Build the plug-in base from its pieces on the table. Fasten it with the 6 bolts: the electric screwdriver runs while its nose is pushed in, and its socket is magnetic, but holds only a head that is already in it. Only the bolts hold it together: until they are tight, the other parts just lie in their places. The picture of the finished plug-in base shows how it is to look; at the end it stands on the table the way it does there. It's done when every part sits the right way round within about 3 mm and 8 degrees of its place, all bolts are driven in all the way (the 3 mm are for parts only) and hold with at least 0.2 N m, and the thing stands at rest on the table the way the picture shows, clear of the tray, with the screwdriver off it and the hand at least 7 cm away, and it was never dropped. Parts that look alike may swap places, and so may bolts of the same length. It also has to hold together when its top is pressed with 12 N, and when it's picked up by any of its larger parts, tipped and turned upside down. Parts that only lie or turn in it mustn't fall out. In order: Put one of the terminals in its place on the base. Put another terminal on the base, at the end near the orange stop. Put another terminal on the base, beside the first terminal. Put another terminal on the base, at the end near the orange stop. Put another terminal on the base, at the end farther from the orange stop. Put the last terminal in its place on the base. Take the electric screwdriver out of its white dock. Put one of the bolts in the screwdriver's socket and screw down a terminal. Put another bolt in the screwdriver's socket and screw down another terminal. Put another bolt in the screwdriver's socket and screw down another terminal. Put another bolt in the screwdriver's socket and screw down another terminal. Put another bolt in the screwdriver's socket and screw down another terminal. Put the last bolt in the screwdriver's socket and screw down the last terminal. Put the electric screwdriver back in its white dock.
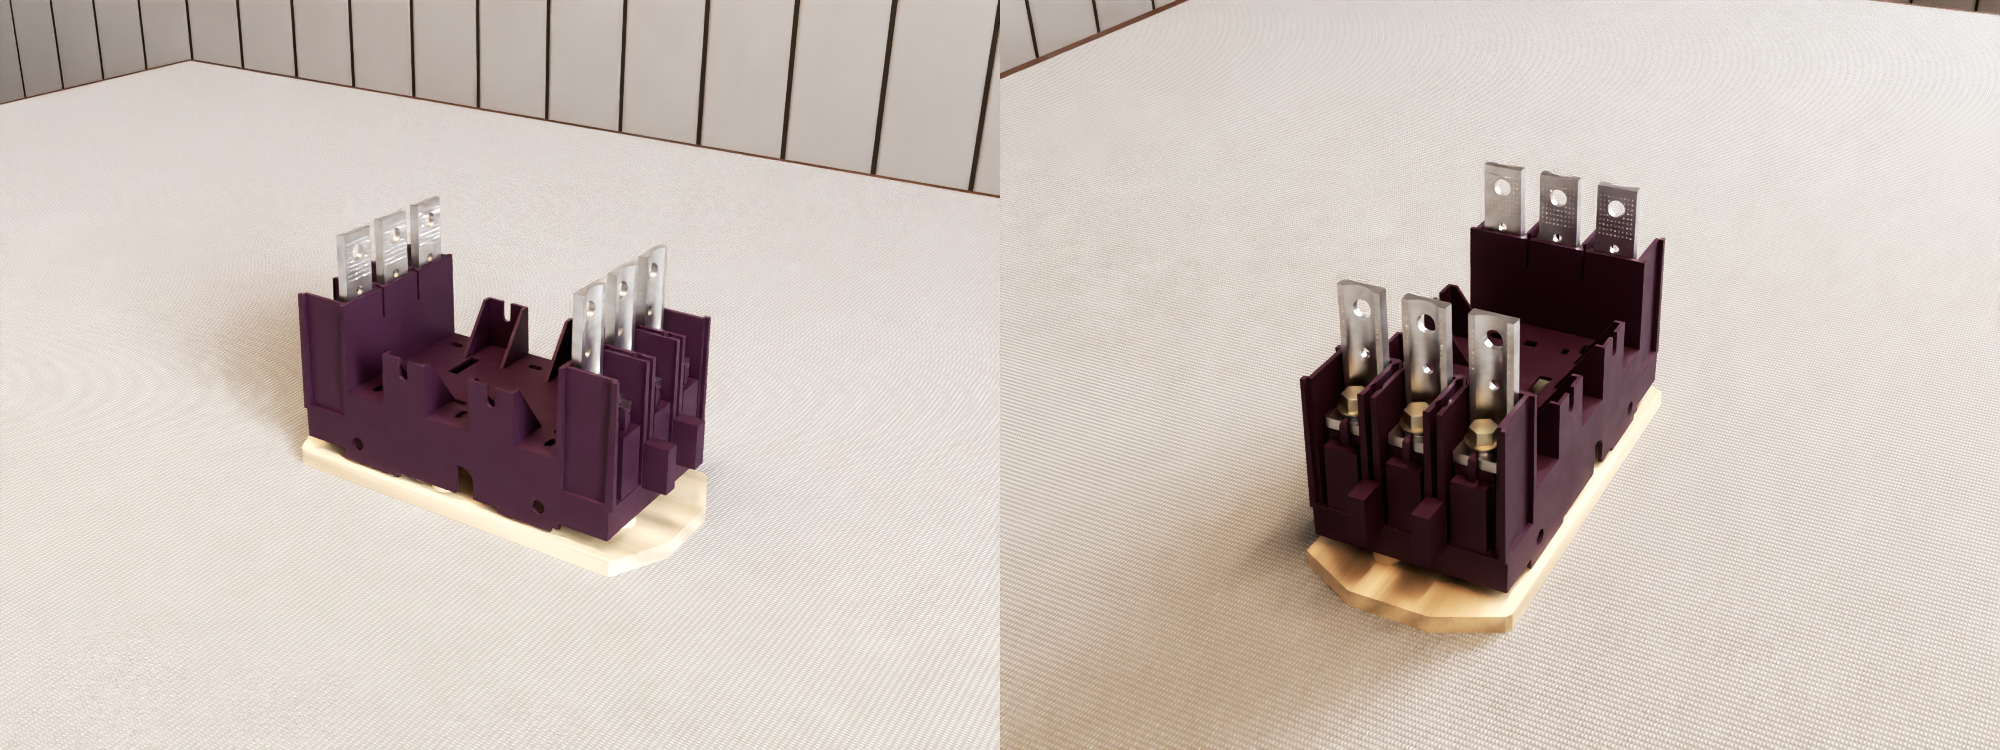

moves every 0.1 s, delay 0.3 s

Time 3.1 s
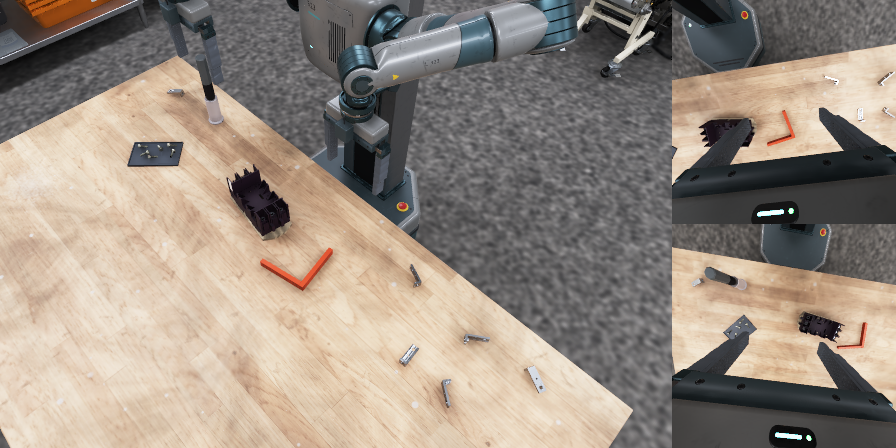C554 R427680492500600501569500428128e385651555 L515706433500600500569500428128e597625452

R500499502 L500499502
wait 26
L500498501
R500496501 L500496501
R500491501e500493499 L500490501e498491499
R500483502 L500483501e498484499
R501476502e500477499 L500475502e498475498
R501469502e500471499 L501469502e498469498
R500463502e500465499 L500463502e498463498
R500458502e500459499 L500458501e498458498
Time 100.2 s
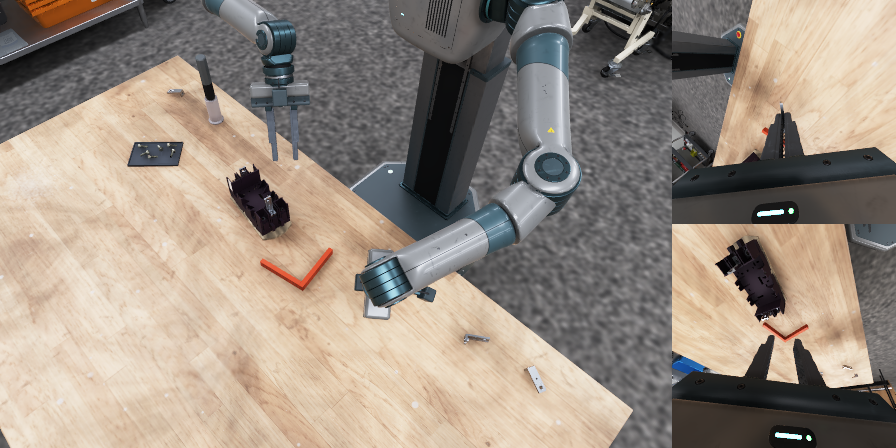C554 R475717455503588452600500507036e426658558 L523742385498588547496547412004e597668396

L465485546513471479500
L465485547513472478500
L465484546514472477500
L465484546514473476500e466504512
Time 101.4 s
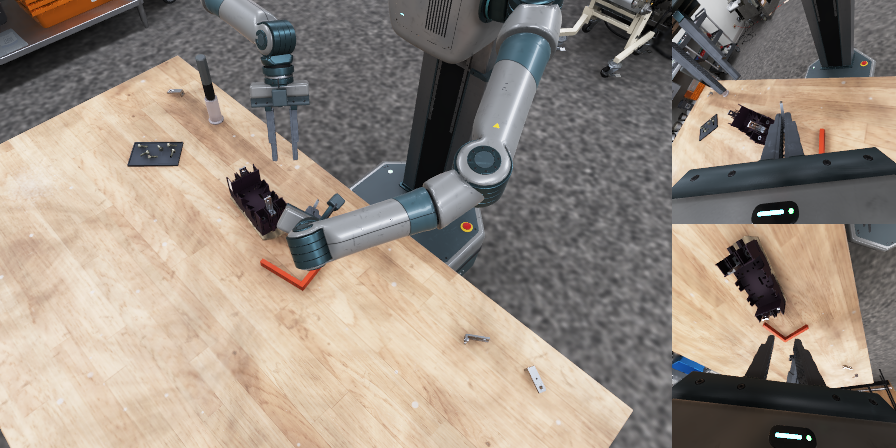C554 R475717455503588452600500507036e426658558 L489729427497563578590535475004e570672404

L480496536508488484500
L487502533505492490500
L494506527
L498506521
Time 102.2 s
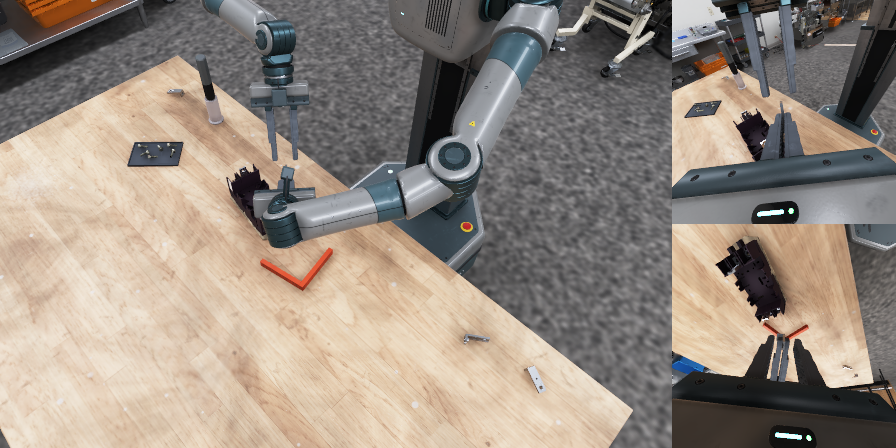C554 R475717455503588452600500507036e426658558 L476726449494549587600500507004e561676410

hold
hold
hold
hold
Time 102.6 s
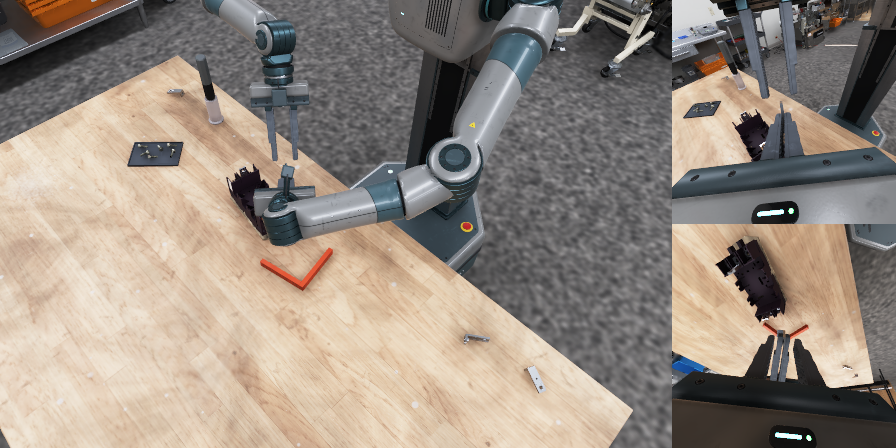C554 R475717455503588452600500507036e426658558 L475727450494549587600500507004e561676410

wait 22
R501501500
R501503498499500500500
R502506496
R502509494499501500500
R502510493
R502511493
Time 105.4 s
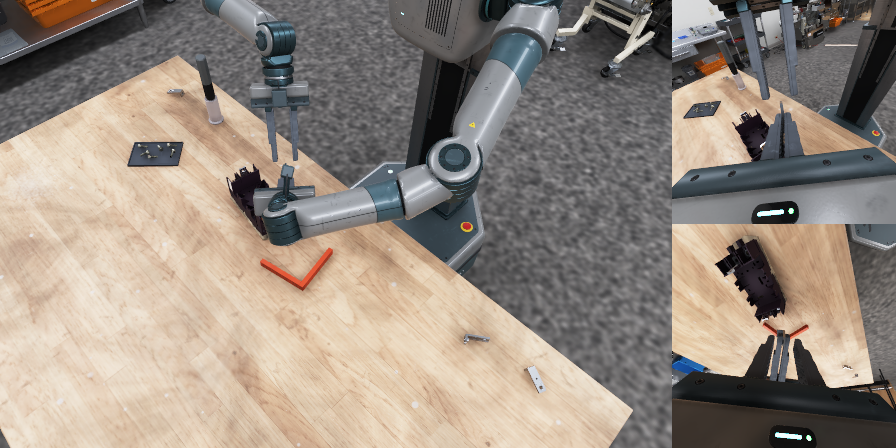C554 R475718454503588452600500507036e426659558 L475727450494549587600500507004e561676410

R502510494
R502508495
R501506497
hold
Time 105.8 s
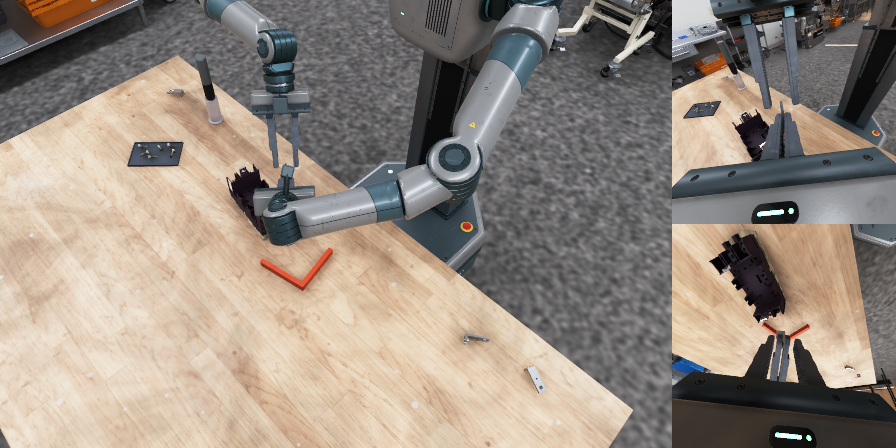C554 R475721452503587451600500506036e427661556 L475727450494549587600500507004e561676410

hold
hold
R501499501499500500464
hold
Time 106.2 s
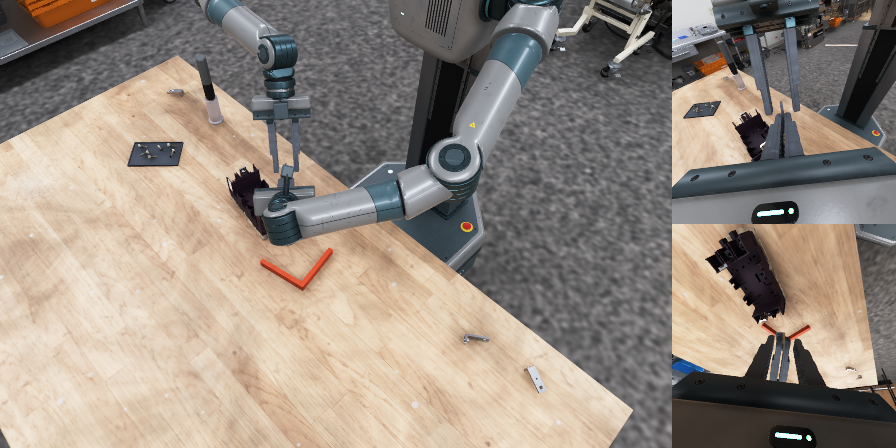C554 R475723451503587451600500506036e428662555 L475727450494549587600500507004e561676410

hold
hold
hold
hold
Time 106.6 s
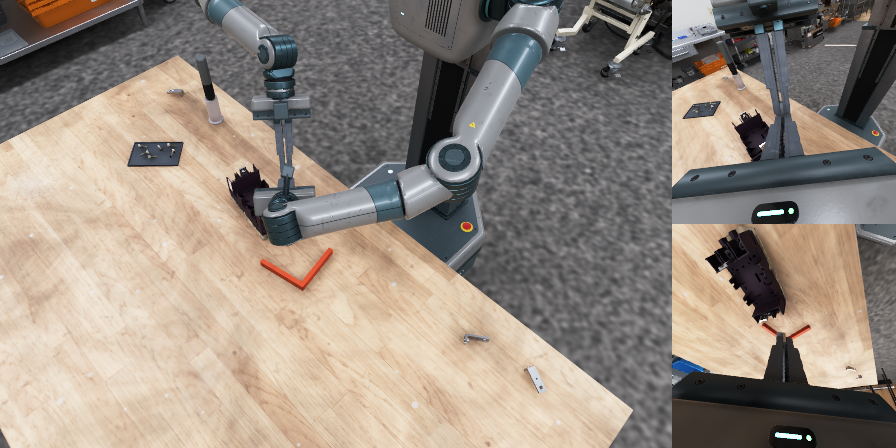C554 R475723451503587451600500506004e428663556 L476727450494549587600500506004e561676410

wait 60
L501499501500499500540
L501499501500499500540
L501499501500499500539
hold
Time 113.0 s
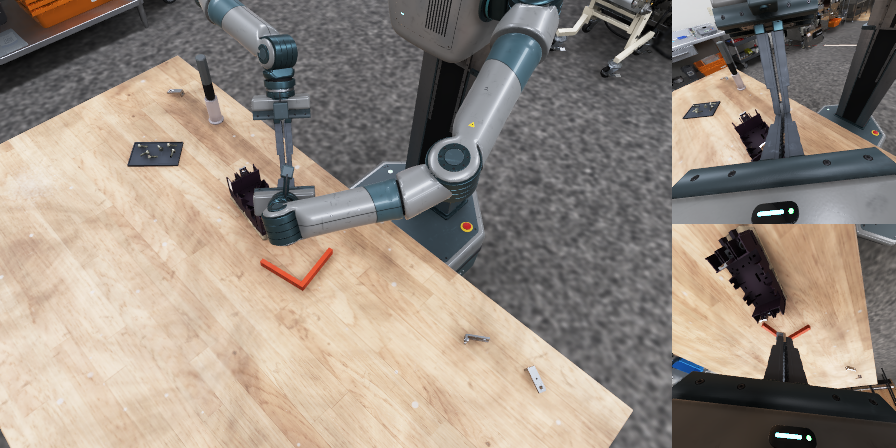C554 R475723451503587451600500506004e428663556 L475727450494549587600500506004e561676410

L501499500500500500500
L502497498
L502495493
R499499502501501500500 L504491484
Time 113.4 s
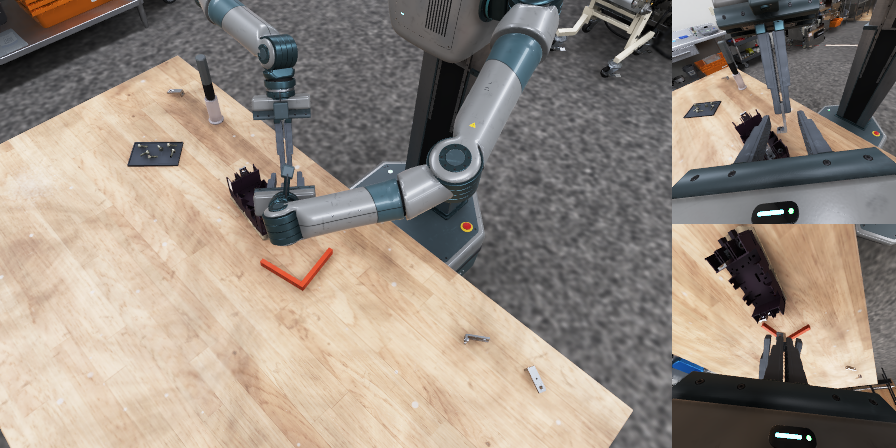C554 R475723451503587451600500506004e428663556 L475727450494549587600500507050e561676410

R497499504502503499500 L507487473499502502500e493488500
R492500508505508497500 L517489464496505505500
R487501513508514495500 L530494460492509510500
R481502519511520493500 L544503459488513515500
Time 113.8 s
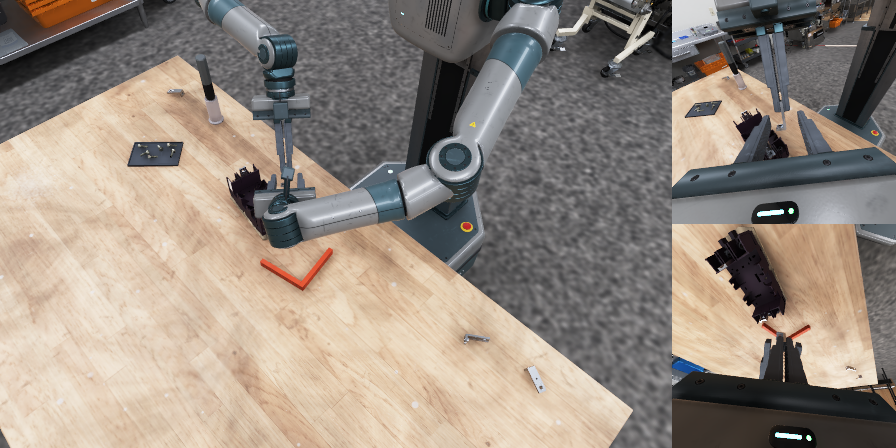C554 R475723451503587451600500505004e428663556 L476726447494549587600500507050e561676410

R476503525515526491500 L552508462486515518500
R472504530517531490500 L556513463484517519500e547491478
R468504533518535490500 L555516465484517520500
R467504534519537491500 L555517465484518520500
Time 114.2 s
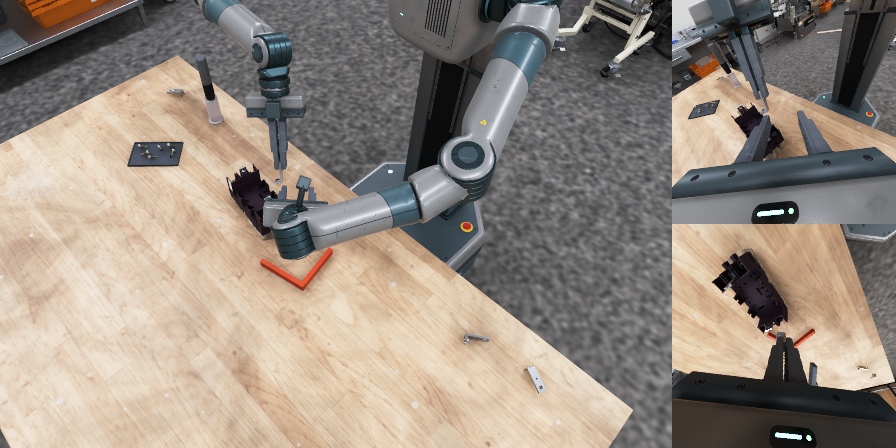C554 R471724455501591458599495490004e427662556 L485724435496555583599511497050e565672407

R466504534519538493500 L554517464484519519500e550493485
R468504532519536495500e500491497 L555517464484520518500
R470504530518534496500 L554516463484520517500
R476509525515528497500 L554515463484521516500
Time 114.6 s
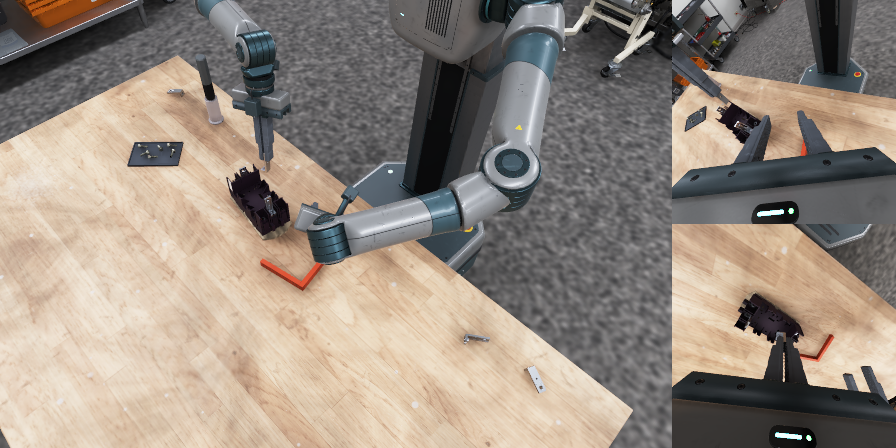C554 R461726465499597477588489453004e427660558 L502730423497568573592530476050e582669399

R482516519511521498500 L553515464484522515500
R489522513507514499500 L553515465484523514500
R494524508 L553515465485524513500
R497522504 L553514465485524512500
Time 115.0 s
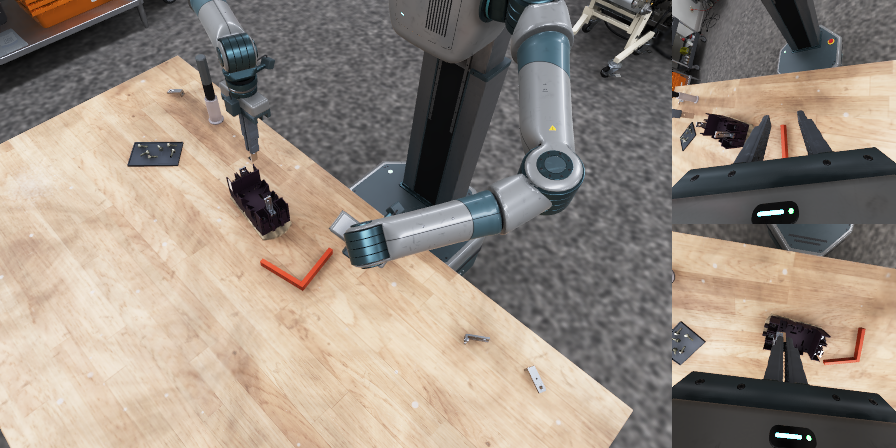C554 R452728473499600495565497424004e426658558 L518735411497579561577540451050e599667395

R498517502 L553514465485524511500e543493500
R499511501 L553513465484524511500
R500506501 L554513465484525510500
L554512464485525509500
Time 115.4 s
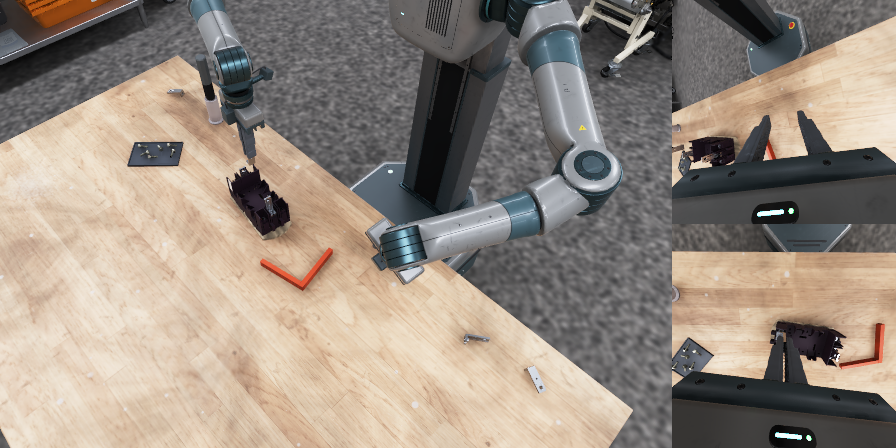C554 R449735476500600500558500419004e427661558 L535740400499588548556540427050e614666394

L554513464485526507500
L554512463485526505500e538493507
L554512462485527504500
L554511462485527504500
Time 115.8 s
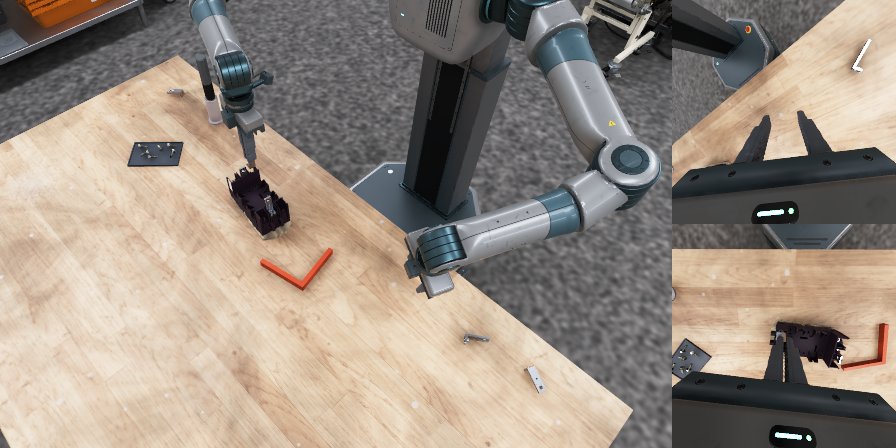C554 R449737476500600500558500419004e427663558 L551745389499595532530531410050e629663395

L553512464485527504500
L550512466485526504500
L546513469486523503500
L536516476489518502500
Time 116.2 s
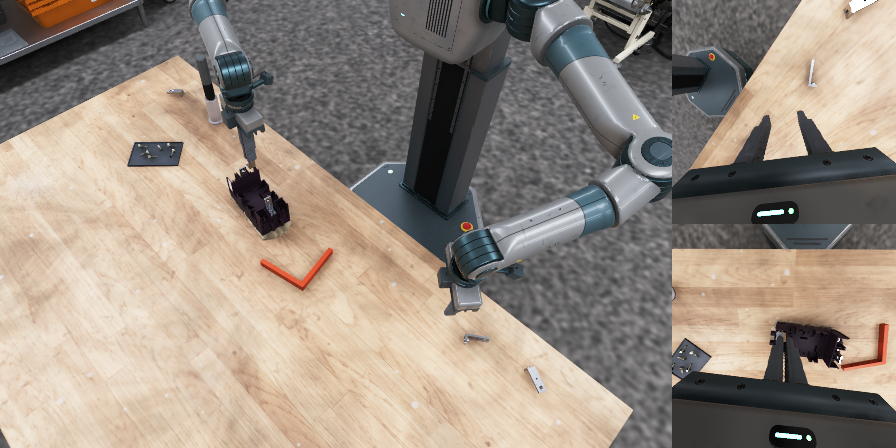C554 R449737476500600500558500419004e427663558 L568749376501599517501517401050e642661398

L524521484492512501500
L513523492496507501500
L506520496
L502513499e495502498
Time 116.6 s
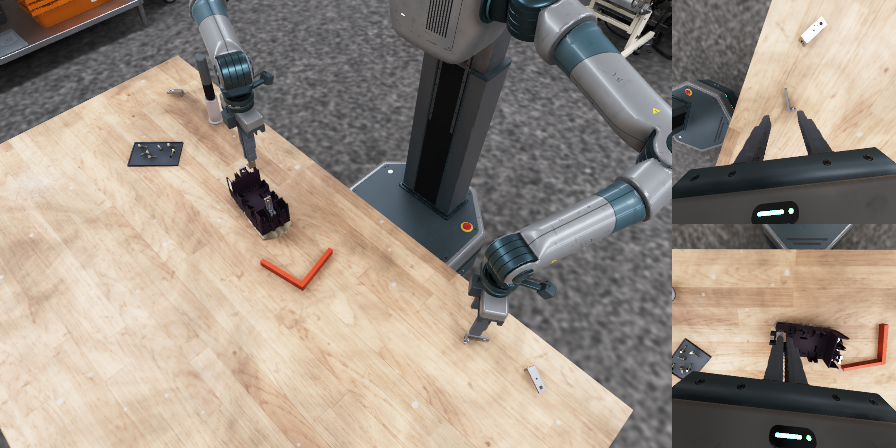C554 R449737476500600500558500419004e427663558 L582754367500600503477503403050e654660402

L501506501
hold
hold
hold
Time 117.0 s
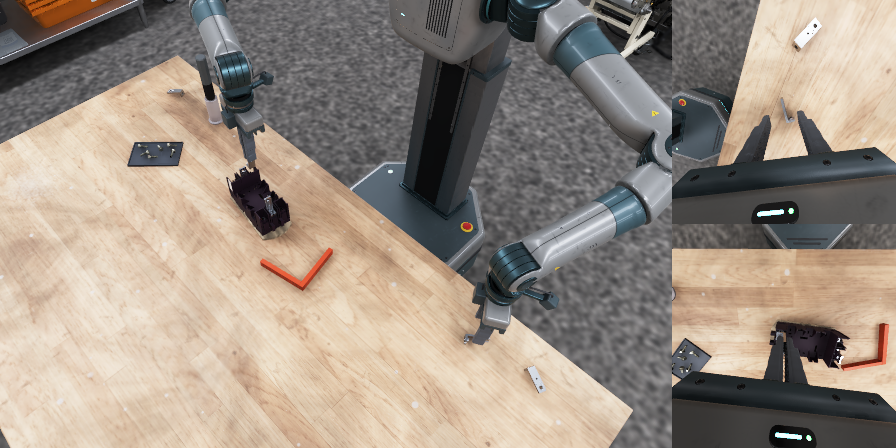C554 R449737476500600500558500419004e427663558 L584760365500600501472501404050e655662403

L500499501
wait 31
R500500501
R499501501
R498504501
R498505501
R499507502
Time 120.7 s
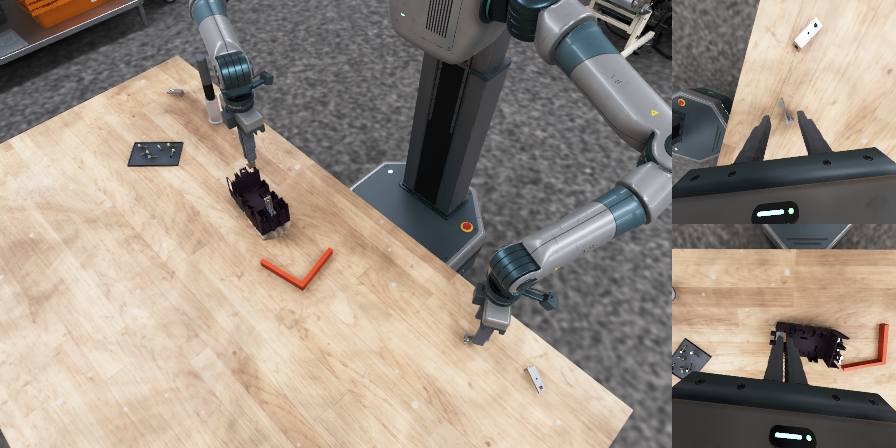C554 R449737476500600500558500419004e427663558 L584760365499600501473500404050e654661403

R500507502
R500507502
R500506501
R501506500
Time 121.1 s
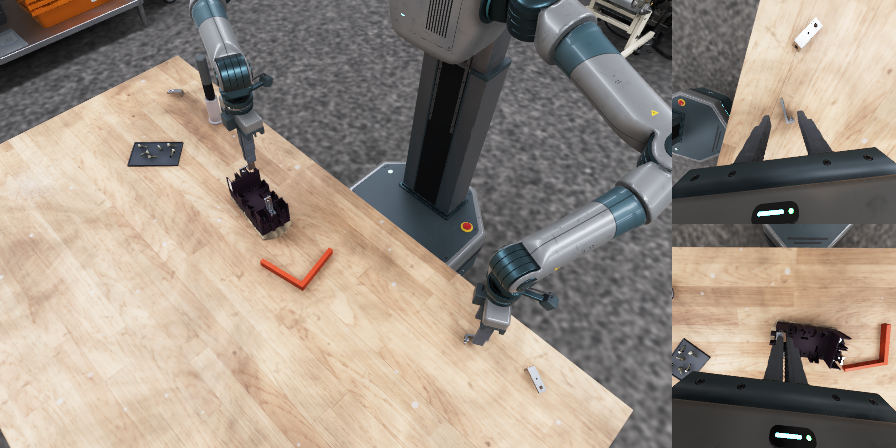C554 R449739475500600500558500419004e427664558 L584760365499600501473500404050e654661403

R502506500
R502506500
R502507500
R501506501
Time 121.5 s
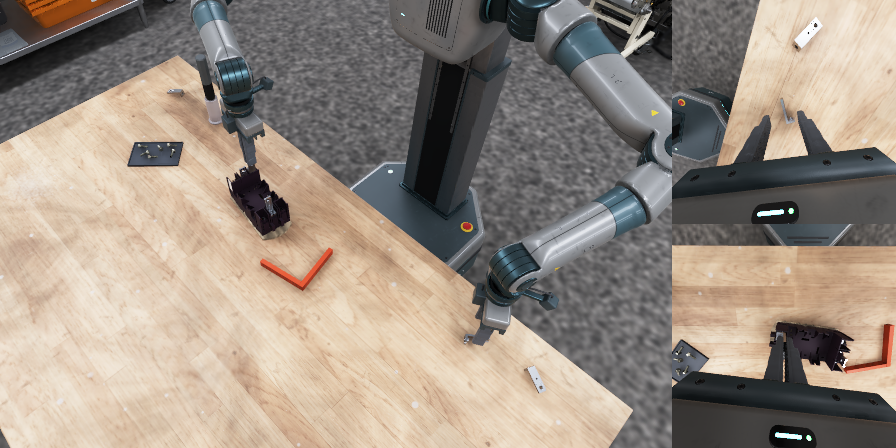C554 R449741476500600500558500419004e427665558 L584760365499600501473500404050e654661403

R501506501
hold
R500502501
hold
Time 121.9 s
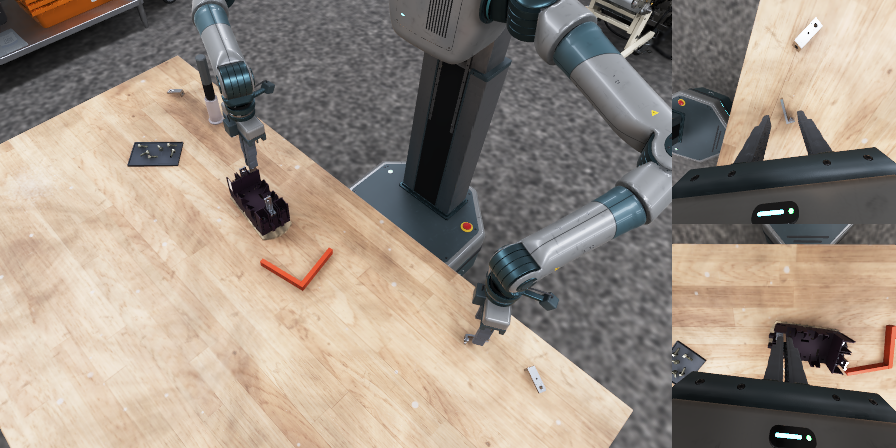C554 R449744475500600500558500419004e428667557 L584760365499600501473500404050e654661403

R500500500
R499500500
hold
hold
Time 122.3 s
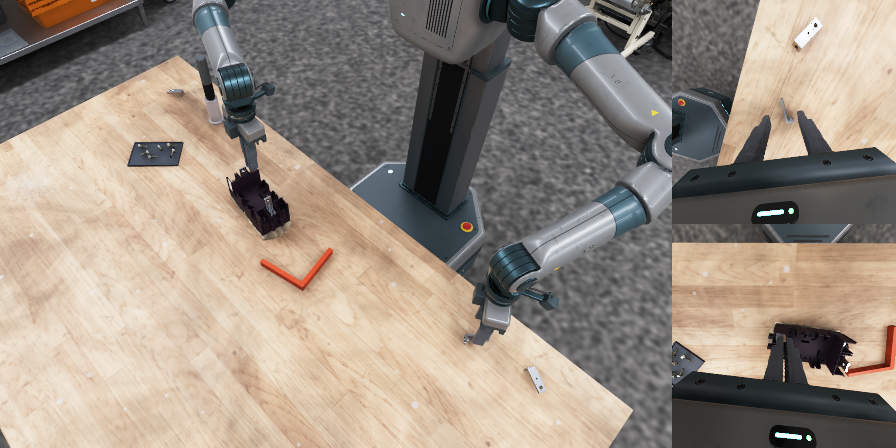C554 R449745475500600500558500419004e428667557 L584760365499600501473500404050e654661403

R500500501
R501502501
R501504501
R501505501
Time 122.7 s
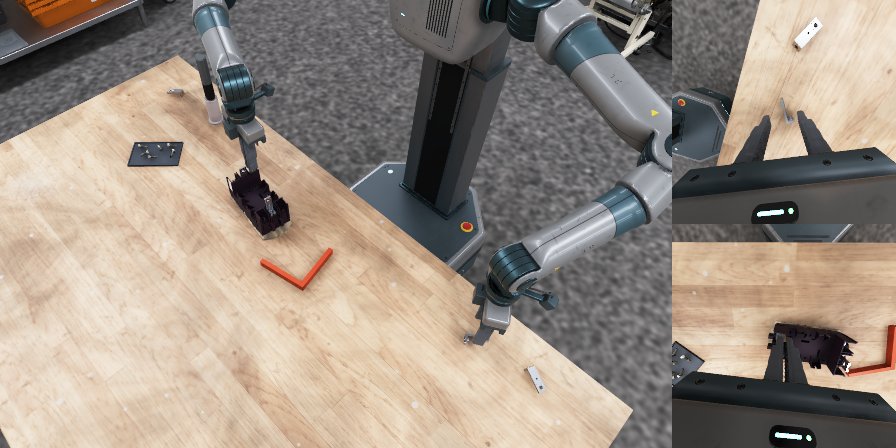C554 R449745475500600500558500419004e428667557 L584760365499600501473500404050e654661403

R501504501
R500503501
R500504501499499500500
hold
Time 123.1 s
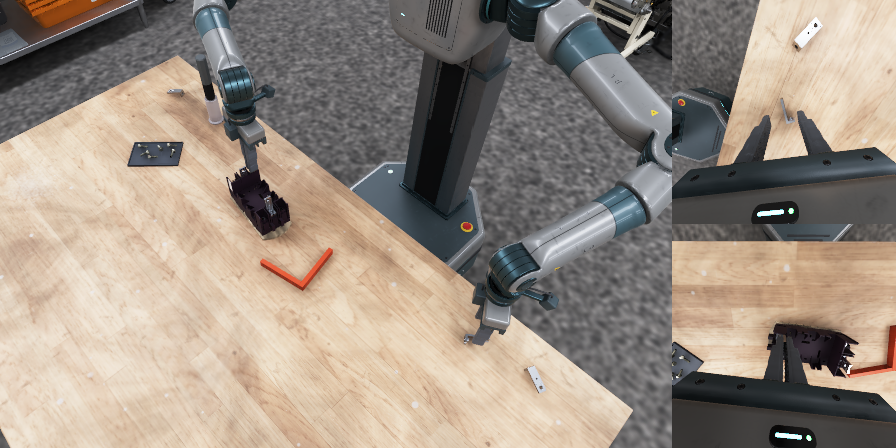C554 R449746475499600500558501419004e428668557 L584760365499600501473500404050e654661403

R500499501500500500500
hold
hold
hold
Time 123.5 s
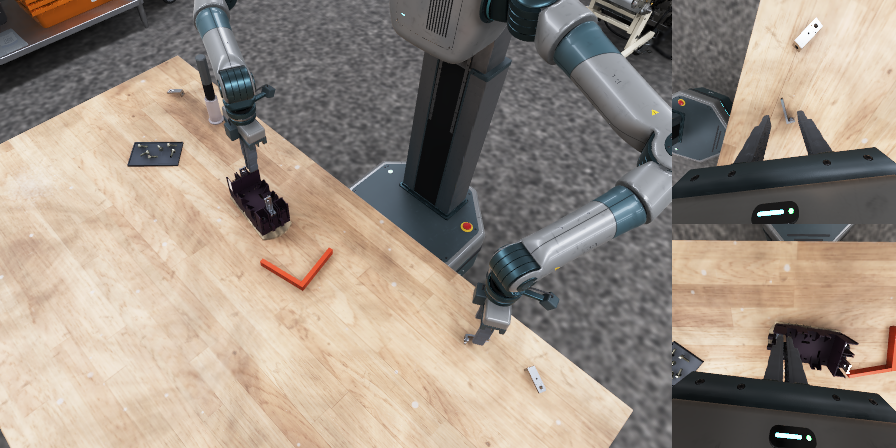C554 R449746475499600500559500419004e428668557 L584760365499600501473500404050e654661403

hold
hold
hold
hold
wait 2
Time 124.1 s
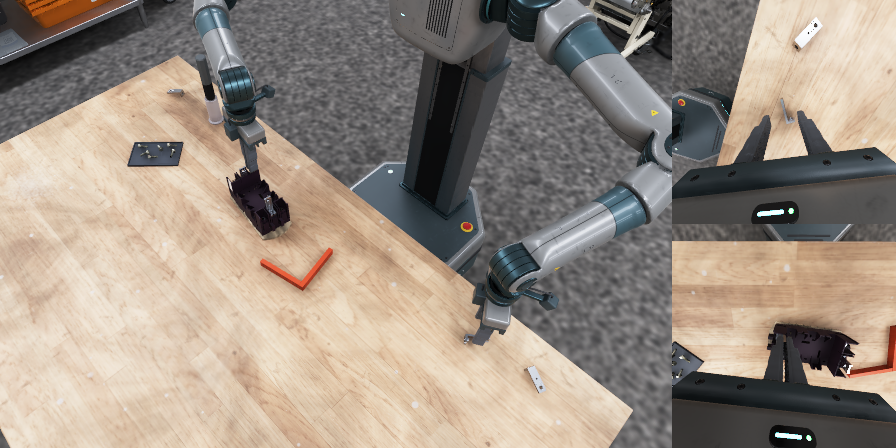C554 R449746475499600500558501419004e428668556 L584760365499600501473500404050e654661403

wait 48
R500499501499500500515
R501499501499499500512 L500501501500498500500
L499505501500496500500
R500497502 L499511501500493500500
R500493502500500500500 L499517501499490500500
R500485501 L499520501499491500500
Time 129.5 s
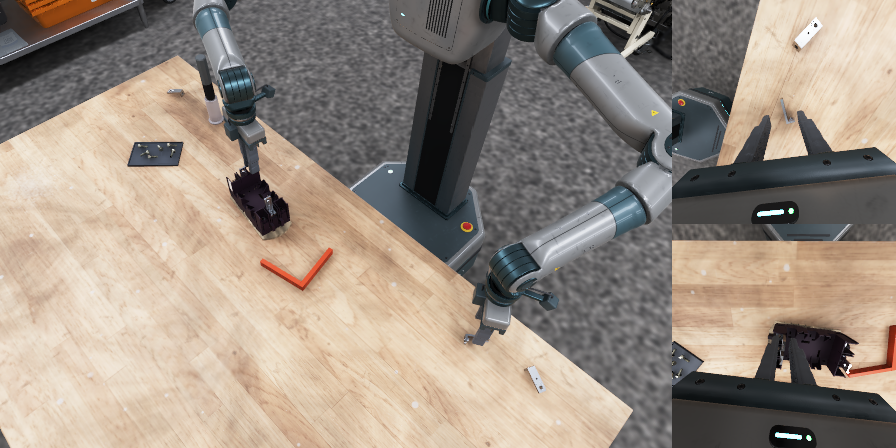C554 R449746475499600500559500419016e428668557 L584760365499600501473500404050e654661403

R501477501 L499520502499493500500
R501473501 L499517502
R501473502 L500512501500498500500
R500479502 L500507501
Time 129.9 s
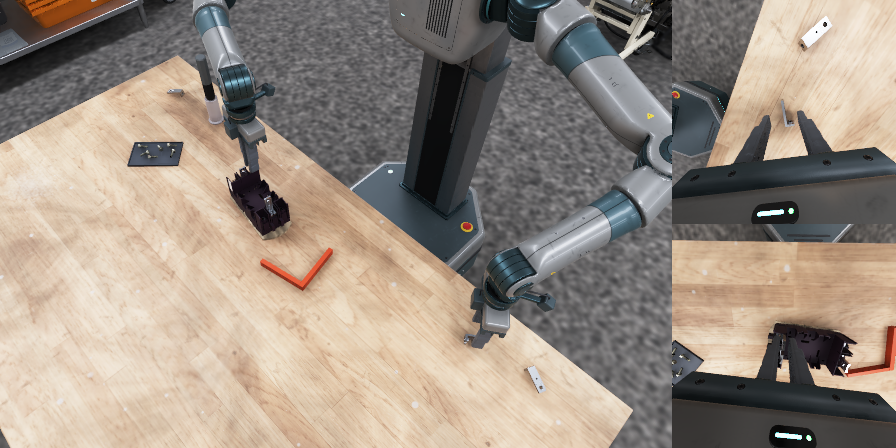C554 R449745475499600500559500419016e428667557 L584765365499600500482500402050e653663402

R499484501
R499490501
hold
hold
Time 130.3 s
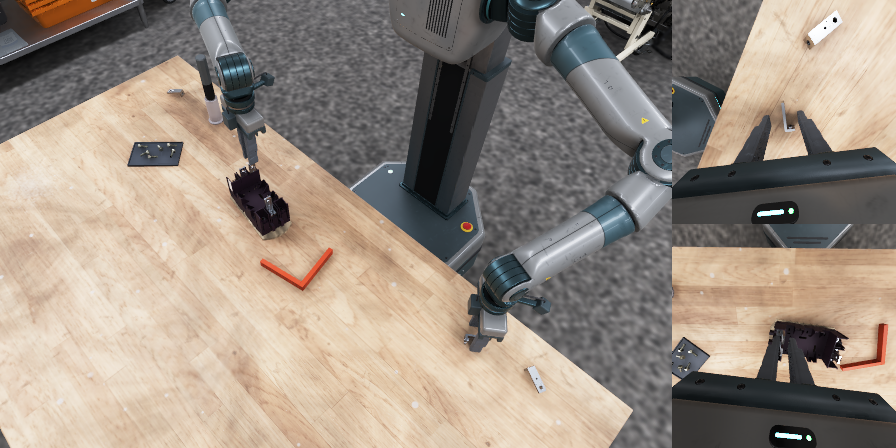C554 R450737475499600500559500419016e427663557 L584770365500600500485500401050e651665402

hold
L500498501500500500460
L500498501500500500460
L500498501500500500460
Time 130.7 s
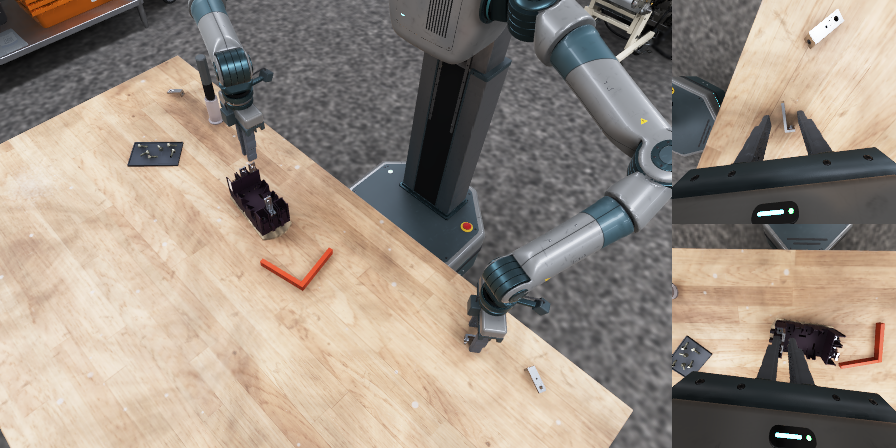C554 R449735475499600500559500419016e427662557 L584771365500600500485500401050e651665402

L500499501499500500482
hold
hold
L500499502500500500500
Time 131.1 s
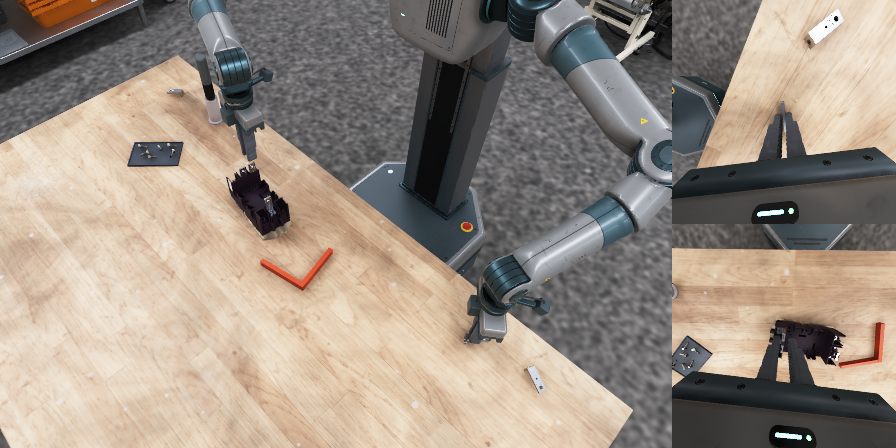C554 R449734475499600500559500419016e427662557 L584770365500600501485500401008e651665402

hold
hold
hold
hold
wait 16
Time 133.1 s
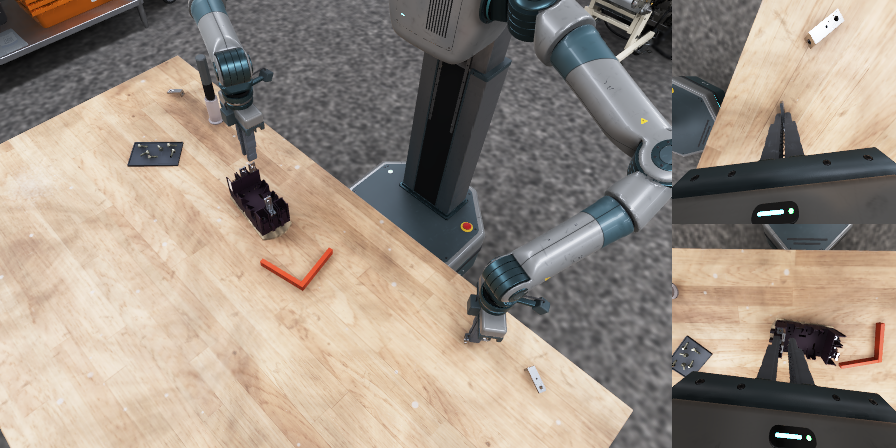C554 R449735475499600500559500419016e427662557 L584770365499600500485500401004e651665402

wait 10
R500499501500500500520
R502499500499499500500 L500496501
R504497499498497500500 L500491501
R509494495495494501500 L499481502500499500500
R514490491492489502500 L497469503501498500500
R521486485488484502500 L489462509503494499500
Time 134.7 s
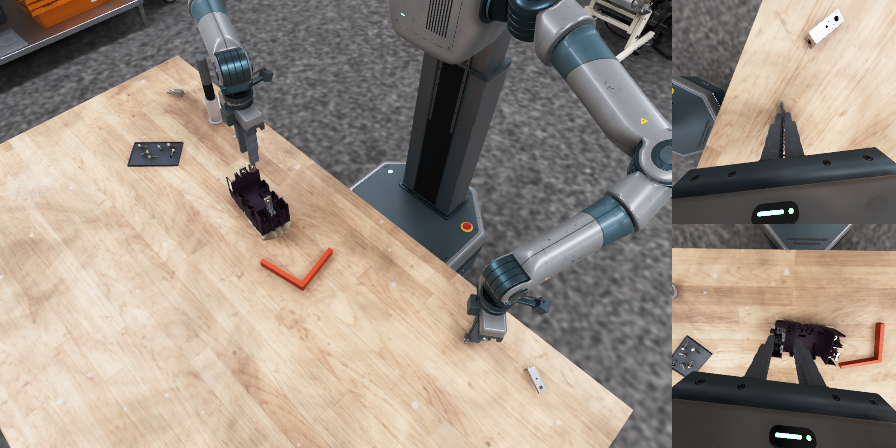C554 R449734475499600500559500419036e427662557 L584770365500600500485500401004e651665402

R527482479484479503500 L477460517506488498500
R532480475482475504500 L465465526509481497500
R535478473480472505500 L456470532511476497500e466498488
R537476472479471506500 L452476534512474497500
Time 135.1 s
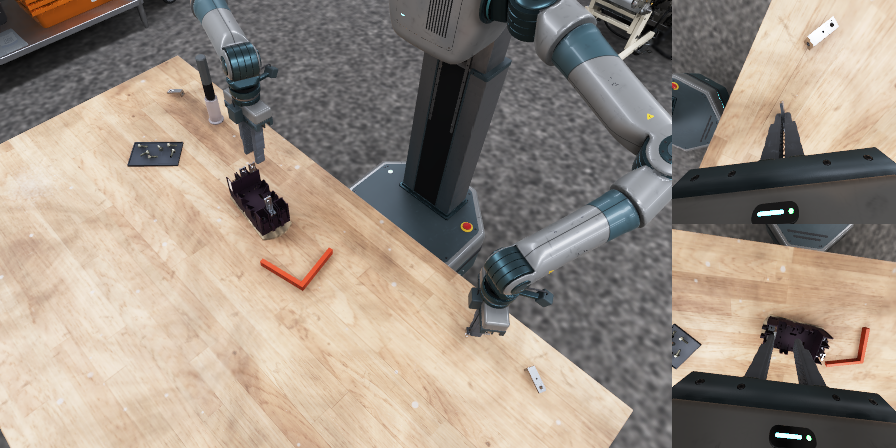C554 R454732471498600491569495427036e427661557 L582762366500600502488501401004e653663402

R539475472479471507500 L450479535513473497500
R539475472478472509500 L448481535513473496500
R540475472478473510500 L447480535513473496500
R539475472478474511500 L446480535513473494500e454503490
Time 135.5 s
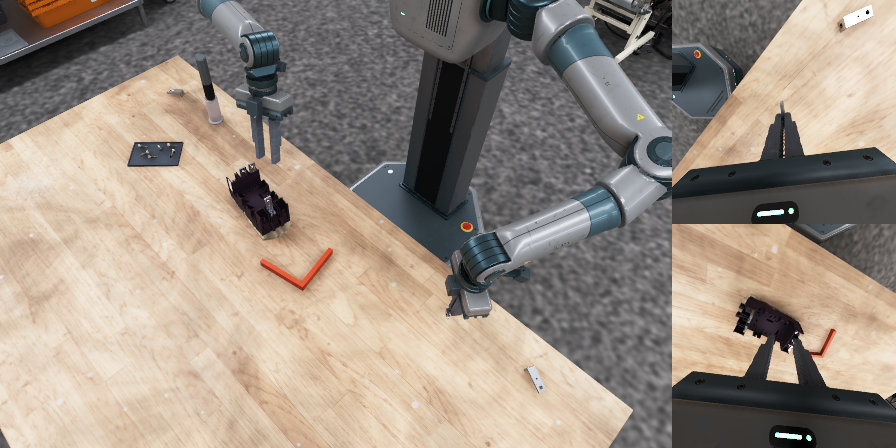C554 R464725462498595470587486453036e427661558 L569753375501599513513513402004e645662399

R538475473479475512500 L447480535513473493500
R535479474480477512500 L448480535513473492500
R530485475483480510500 L449479535513474491500
R523496477487486507500 L449478536513474491500
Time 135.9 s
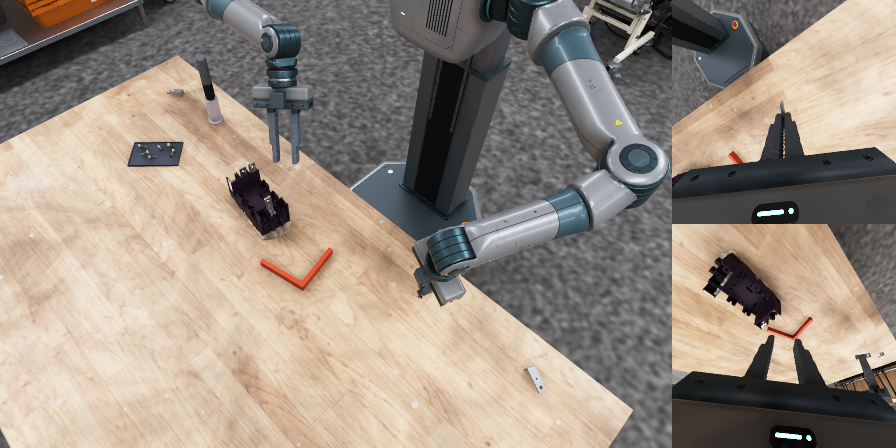C554 R477718453500586448598489483036e427662557 L552747386500596527542525413004e633663396

R515506479492491504500 L448477536514475490500
R507511483 L447477536514475489500e450500501
R503512487 L446477536514475488500
R501508492 L446477535513476487500
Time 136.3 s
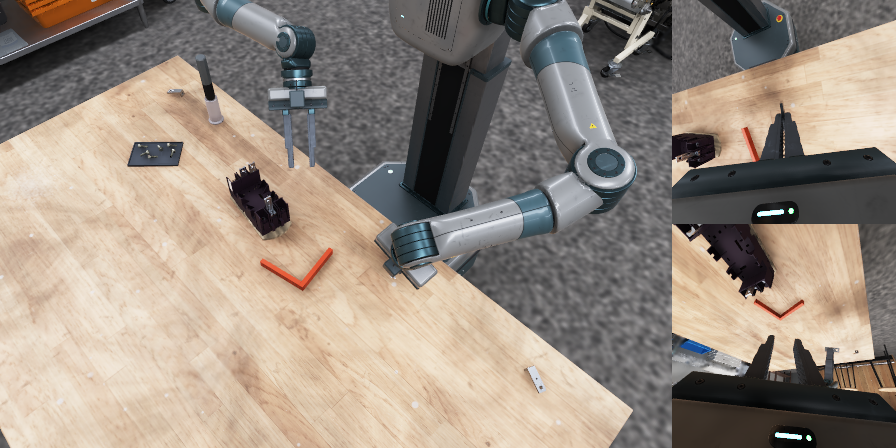C554 R486714445504576435600499504036e428665554 L536741396499592540567530432004e619664394

L448479536513476486500
L449479535513477485500
R500500501 L449479535513477485500
L449479535513478484500e447501512
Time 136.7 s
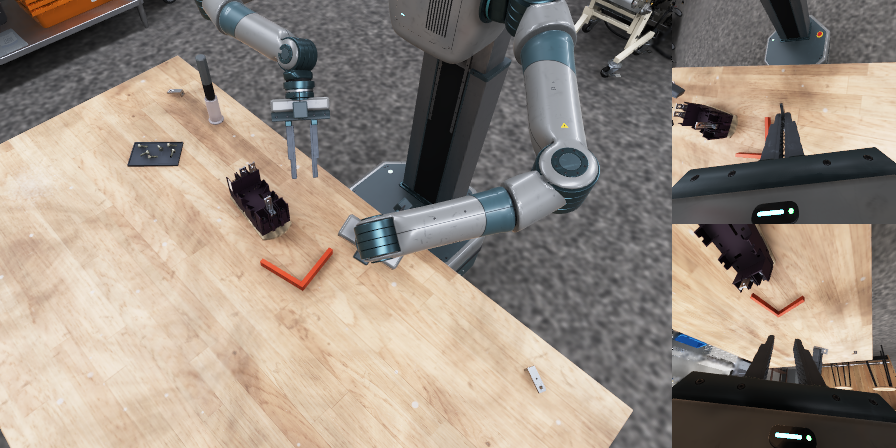C554 R487717440505574433600500507036e430668551 L519734407499585553586528458004e603664394

L449478536513478484500
L451480535513480484500
L455482533512482486500
L465489530509486489500
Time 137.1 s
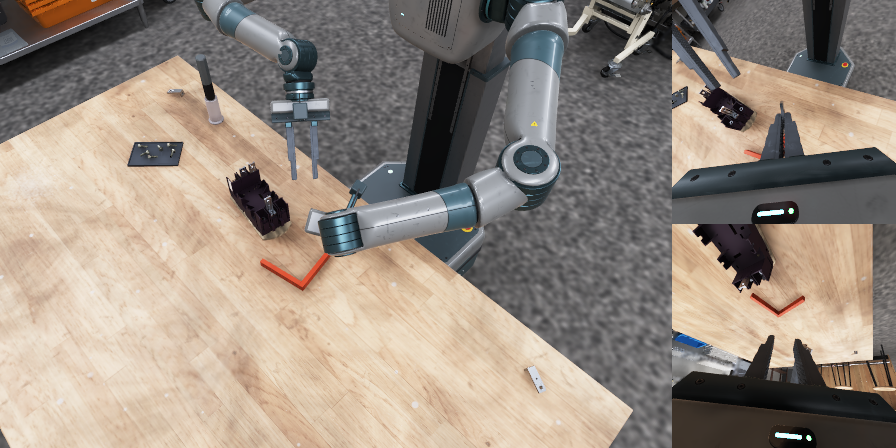C554 R487718440505574433600500507036e430668551 L504728417498576565597516484004e588665397

L477500529506490493500
L487507525
L494509520
L498507513e495504502
